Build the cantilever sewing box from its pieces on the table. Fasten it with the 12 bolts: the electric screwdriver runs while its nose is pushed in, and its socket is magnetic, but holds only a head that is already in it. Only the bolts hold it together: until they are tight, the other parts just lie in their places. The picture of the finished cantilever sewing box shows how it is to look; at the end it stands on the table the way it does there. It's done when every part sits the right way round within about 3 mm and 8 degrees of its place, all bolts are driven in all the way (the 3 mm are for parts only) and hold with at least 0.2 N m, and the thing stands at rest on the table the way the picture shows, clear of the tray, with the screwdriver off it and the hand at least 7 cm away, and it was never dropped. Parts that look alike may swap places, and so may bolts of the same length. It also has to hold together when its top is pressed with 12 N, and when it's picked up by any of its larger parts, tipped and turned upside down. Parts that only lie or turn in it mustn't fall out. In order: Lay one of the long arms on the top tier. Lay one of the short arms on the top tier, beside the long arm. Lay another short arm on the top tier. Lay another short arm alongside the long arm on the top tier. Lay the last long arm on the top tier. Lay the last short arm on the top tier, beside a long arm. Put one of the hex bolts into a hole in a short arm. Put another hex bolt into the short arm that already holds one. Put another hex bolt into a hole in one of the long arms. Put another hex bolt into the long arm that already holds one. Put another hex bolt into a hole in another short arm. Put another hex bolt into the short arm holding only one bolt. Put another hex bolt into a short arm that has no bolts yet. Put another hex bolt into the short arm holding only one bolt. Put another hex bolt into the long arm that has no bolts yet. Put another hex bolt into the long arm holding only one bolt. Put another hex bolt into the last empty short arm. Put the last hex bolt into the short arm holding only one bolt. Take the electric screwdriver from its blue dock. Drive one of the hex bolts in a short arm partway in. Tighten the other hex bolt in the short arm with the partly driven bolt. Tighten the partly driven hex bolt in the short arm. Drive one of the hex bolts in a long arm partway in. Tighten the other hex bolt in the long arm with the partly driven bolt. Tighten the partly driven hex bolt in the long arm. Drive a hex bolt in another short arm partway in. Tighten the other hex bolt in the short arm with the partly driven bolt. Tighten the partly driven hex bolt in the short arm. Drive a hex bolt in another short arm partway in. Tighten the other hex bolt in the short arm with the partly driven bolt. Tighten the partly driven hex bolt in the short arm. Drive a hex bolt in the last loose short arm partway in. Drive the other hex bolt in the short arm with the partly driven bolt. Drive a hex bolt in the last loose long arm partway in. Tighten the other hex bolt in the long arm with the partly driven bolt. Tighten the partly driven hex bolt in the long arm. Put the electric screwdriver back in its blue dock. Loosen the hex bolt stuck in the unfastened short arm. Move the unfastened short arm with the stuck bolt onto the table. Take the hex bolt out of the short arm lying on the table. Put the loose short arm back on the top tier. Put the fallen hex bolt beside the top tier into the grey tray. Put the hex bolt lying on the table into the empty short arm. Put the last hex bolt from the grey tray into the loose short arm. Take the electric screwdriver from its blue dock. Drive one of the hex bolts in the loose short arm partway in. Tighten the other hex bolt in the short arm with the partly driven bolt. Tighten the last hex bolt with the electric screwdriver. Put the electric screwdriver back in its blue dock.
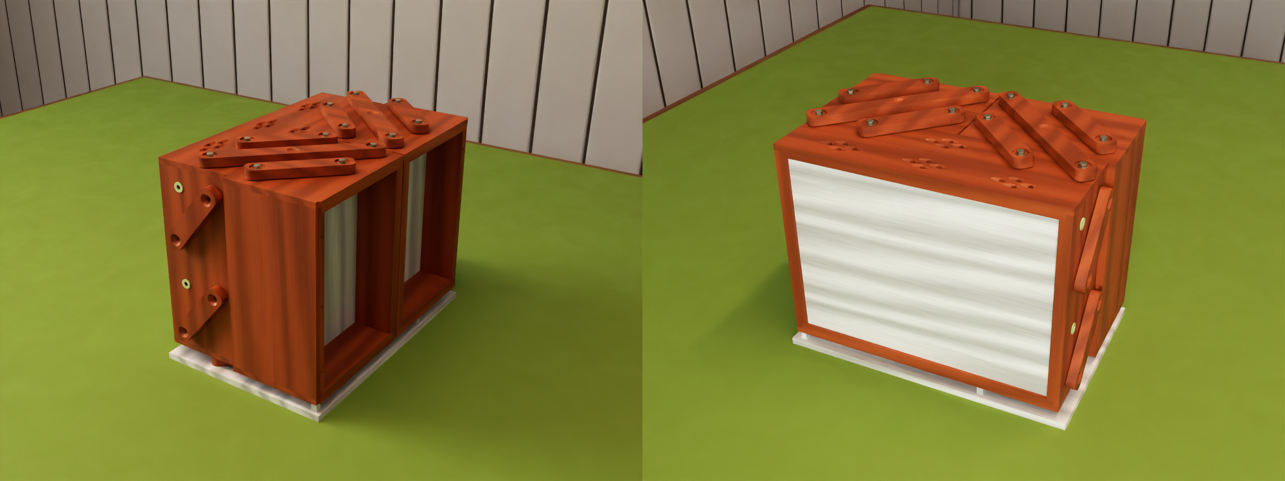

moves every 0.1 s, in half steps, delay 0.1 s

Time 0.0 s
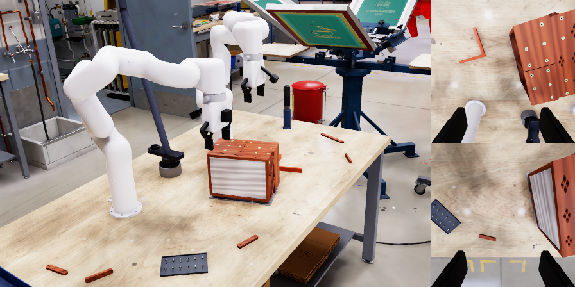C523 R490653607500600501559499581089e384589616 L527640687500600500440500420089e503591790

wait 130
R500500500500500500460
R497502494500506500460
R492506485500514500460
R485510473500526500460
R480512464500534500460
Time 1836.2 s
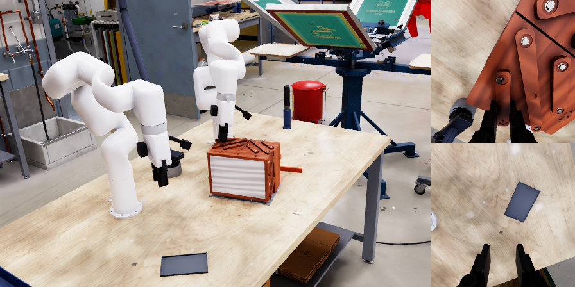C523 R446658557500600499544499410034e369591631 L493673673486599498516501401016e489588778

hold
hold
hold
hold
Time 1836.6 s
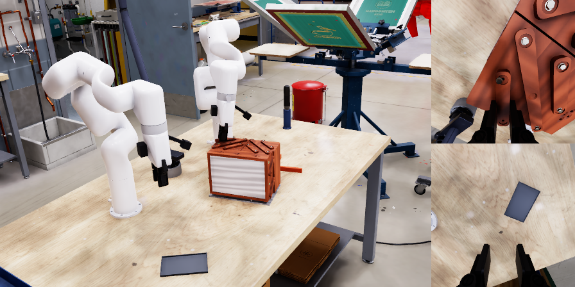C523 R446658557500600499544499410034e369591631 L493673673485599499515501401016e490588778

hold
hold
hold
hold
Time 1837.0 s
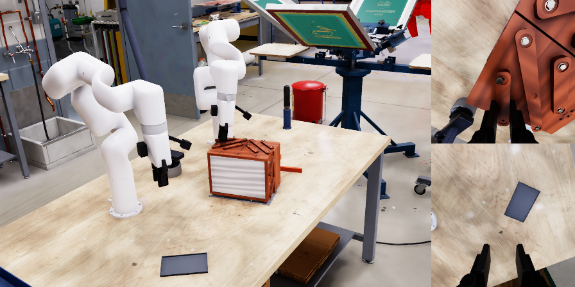C523 R446658557500600499544499410034e369591631 L493673673485599498515501401016e490588778

hold
hold
hold
hold
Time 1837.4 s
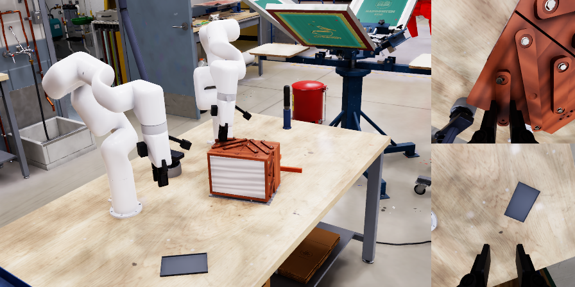C523 R446658557500600499544499410034e369591631 L493673673485599498515501401016e490588778

hold
L500494498
hold
hold
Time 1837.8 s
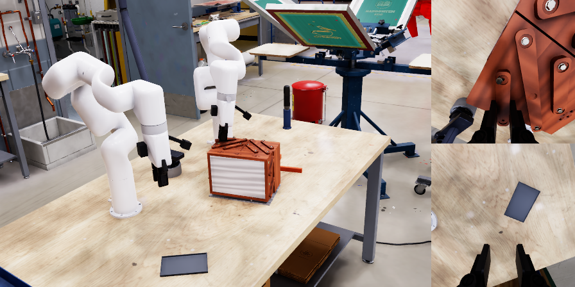C523 R446658557500600499544499410034e369591631 L493673673485599498515501401016e489588778

L500494498500500502500
hold
L502494500498502502500
L502494500498502502500
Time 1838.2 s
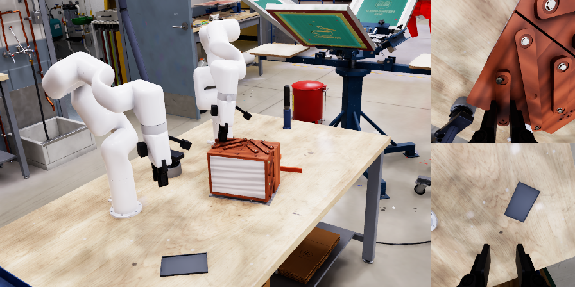C523 R446658557500600499544499410034e369591631 L493673673484599499516501401016e490588778

hold
L502496500500500502500
hold
hold
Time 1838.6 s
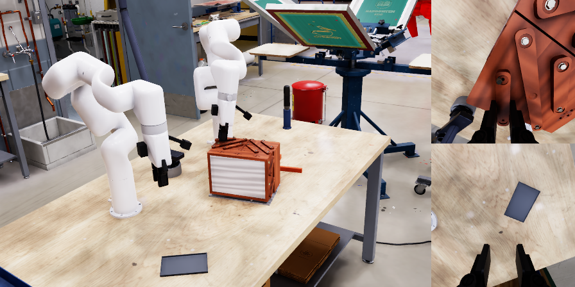C523 R446658557500600499544499410034e369591631 L493673673483599498515501401016e490588778

hold
hold
hold
hold
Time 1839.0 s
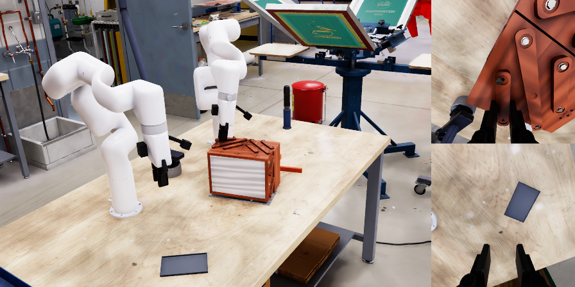C523 R446658557500600499544499410034e369591631 L493673673483599498515501401016e490588778

hold
hold
L500496500
hold
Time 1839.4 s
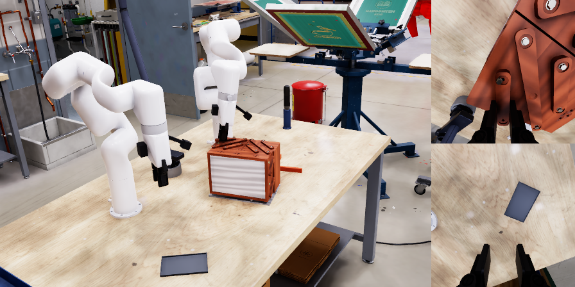C523 R446658557500600499544499410034e369591631 L493673673483599498515501401016e490588778

hold
hold
hold
hold
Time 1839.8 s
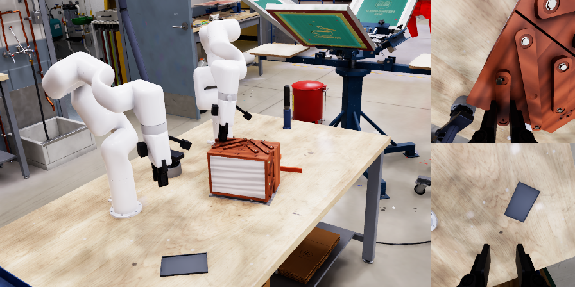C523 R446658557500600499544499410034e369591631 L493673673483599498515501401016e490588778

hold
hold
hold
L502494500500500502500
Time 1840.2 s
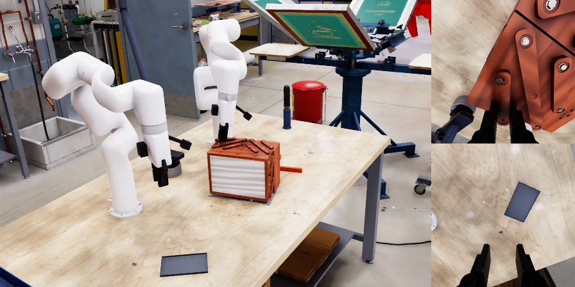C523 R446658557500600499544499410034e369591631 L493673673483598498515501401016e490588778

hold
L502494500498502502500
L502496500498502502500
hold
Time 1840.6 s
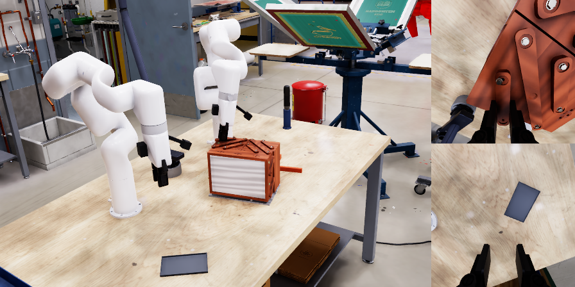C523 R446658557500600499544499410034e369591631 L493673673482598498515500401016e490588778

L502496500500500502500
hold
hold
hold
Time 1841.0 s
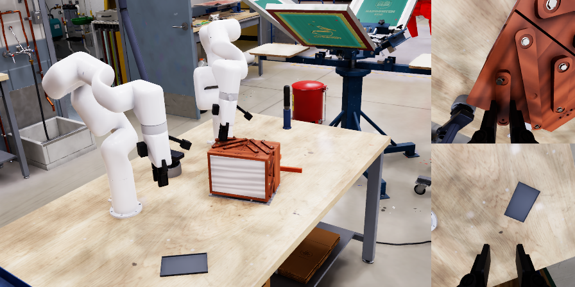C523 R446658557500600499544499410034e369591631 L494673673481598498515501401016e490588778

hold
hold
hold
hold
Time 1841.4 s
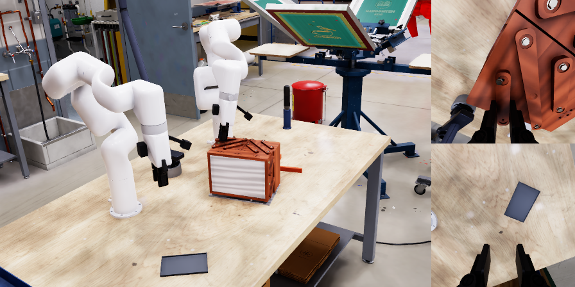C523 R446658557500600499544499410034e369591631 L494673673481598498515501401016e490588778

hold
hold
hold
hold
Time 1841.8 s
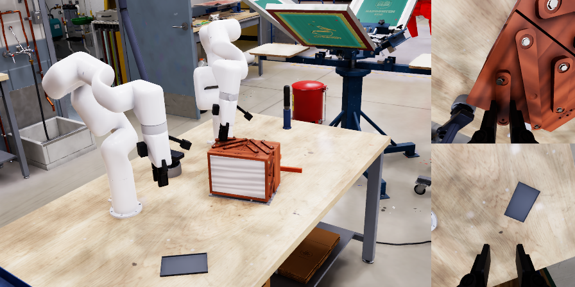C523 R446658557500600499544499410034e369591631 L494673673481598498515501401016e490588778

hold
hold
hold
hold
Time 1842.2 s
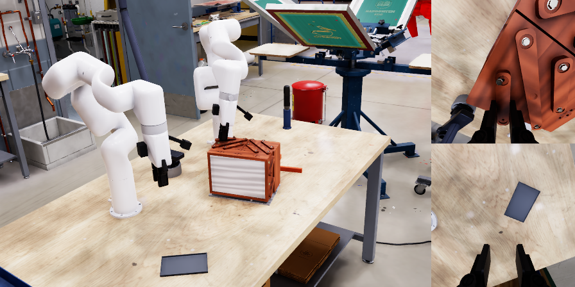C523 R446658557500600499544499410034e369591631 L494673673481598498515501401016e490588778

hold
hold
hold
hold
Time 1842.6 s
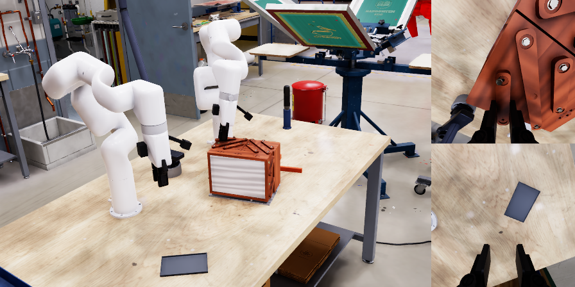C523 R446658557500600499544499410034e369591631 L494673673481598498516501401016e490588778

hold
hold
hold
hold
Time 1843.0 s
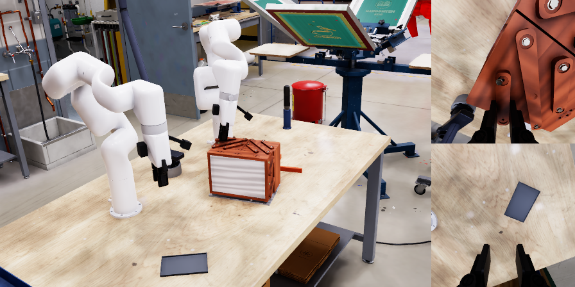C523 R446658557500600499544499410034e369591631 L494673673481598498516501401016e490588778

hold
hold
hold
hold
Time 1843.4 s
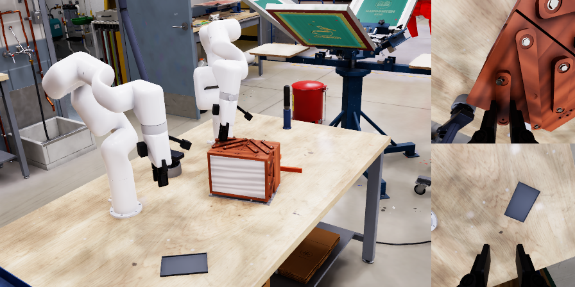C523 R446658557500600499544499410034e369591631 L494673673481598498515501401016e490588778

hold
hold
hold
hold
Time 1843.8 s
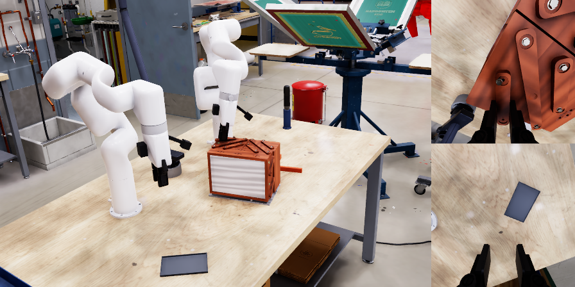C523 R446658557500600499544499410034e369591631 L494673673481598498515501401016e490588778

hold
hold
hold
hold
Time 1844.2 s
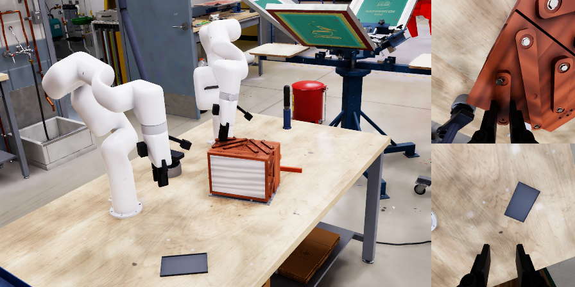C523 R446658557500600499544499410034e369591631 L494673673481598498515501401016e490588778

hold
hold
hold
hold
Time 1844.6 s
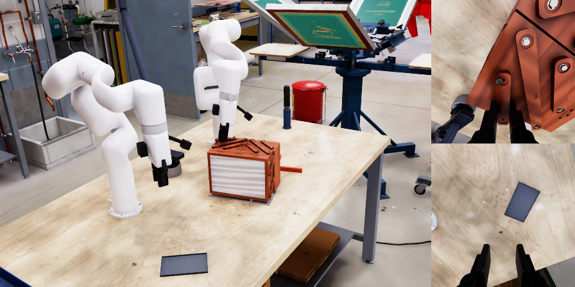C523 R446658557500600499544499410034e369591631 L494673673481598498515501401016e490588778

hold
hold
hold
hold
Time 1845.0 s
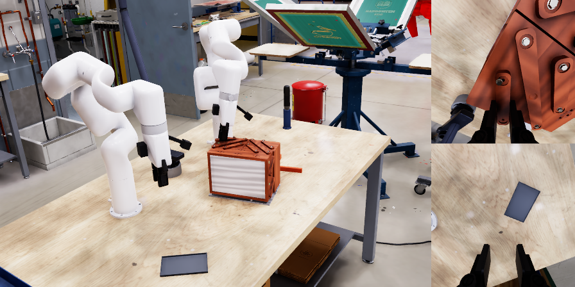C523 R446658557500600499544499410034e369591631 L494673673481598498515501401016e490588778

hold
hold
hold
hold
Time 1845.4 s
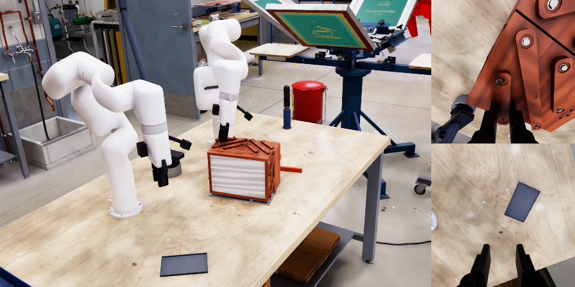C523 R446658557500600499544499410034e369591631 L494673673481598498515501401016e490588778

hold
hold
hold
hold
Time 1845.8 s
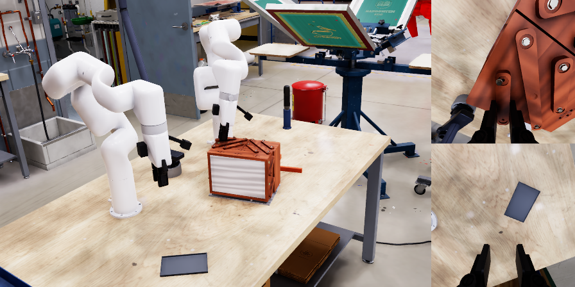C523 R446658557500600499544499410034e369591631 L494673673481598498515501401016e490588778

hold
hold
hold
hold
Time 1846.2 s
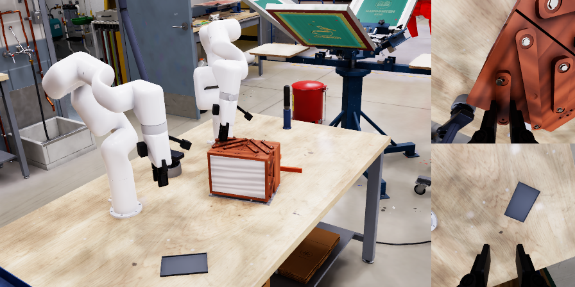C523 R446658557500600499544499410034e369591631 L494673673481598498515501401016e490588778

hold
hold
hold
hold
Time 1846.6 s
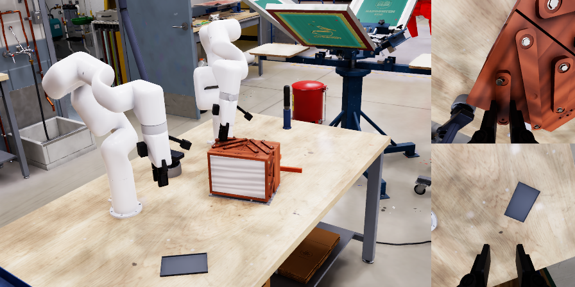C523 R446658557500600499544499410034e369591631 L494673673480598498515501401016e490588778

hold
hold
hold
hold
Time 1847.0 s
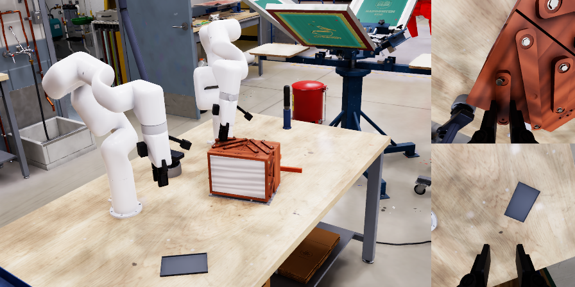C523 R446658557500600499544499410034e369591631 L494673673481598498515501401016e490588778

hold
hold
hold
L500496500
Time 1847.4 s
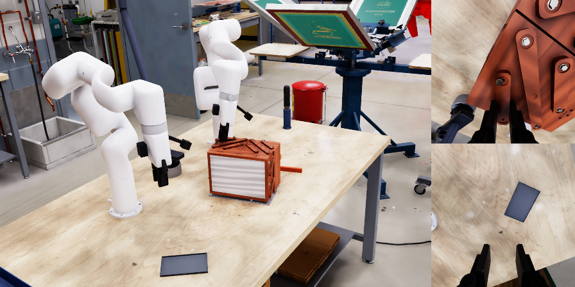C523 R446658557500600499544499410034e369591631 L494673673481598498515501401016e490588778

hold
hold
hold
hold
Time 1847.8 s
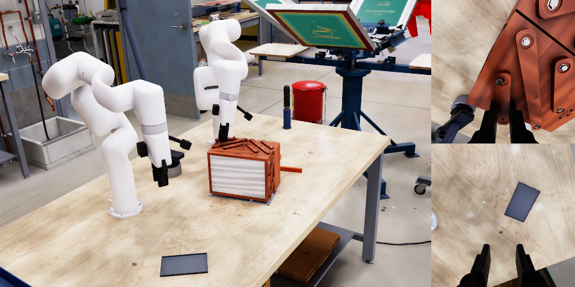C523 R446658557500600499544499410034e369591631 L494673673481598498515501401016e490588778

hold
hold
hold
hold
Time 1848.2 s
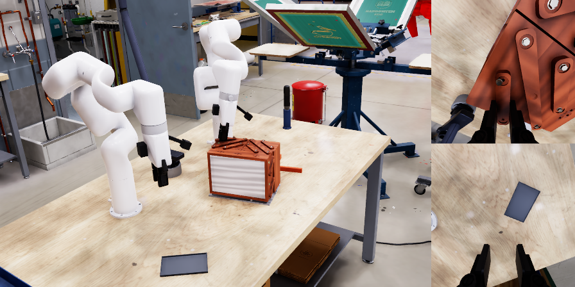C523 R446658557500600499544499410034e369591631 L494673673481598498515501401016e490588778

hold
hold
hold
hold
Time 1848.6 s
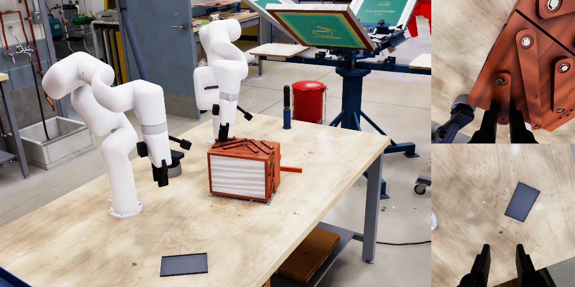C523 R446658557500600499544499410034e369591631 L494673673481598498515501401016e490588778

hold
hold
hold
hold
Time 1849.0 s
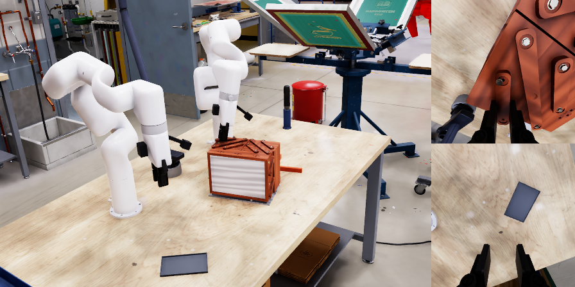C523 R446658557500600499544499410034e369591631 L494673673481598498515501401016e490588778

hold
hold
hold
hold
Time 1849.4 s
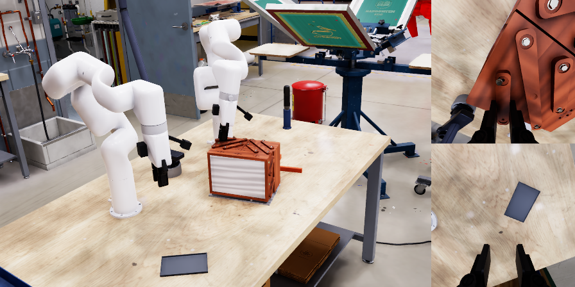C523 R446658557500600499544499410034e369591631 L494673673481598498515501401016e490588778

hold
hold
L500498500
hold
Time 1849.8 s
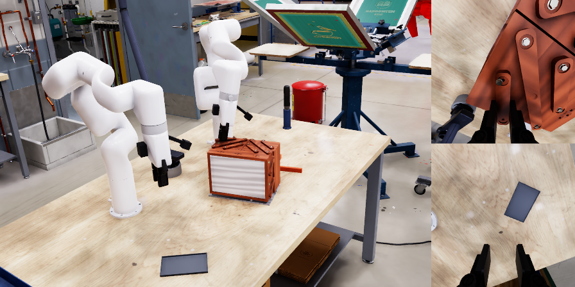C523 R446658557500600499544499410034e369591631 L494673673481598498515501401016e490588778

hold
L502496498
hold
hold
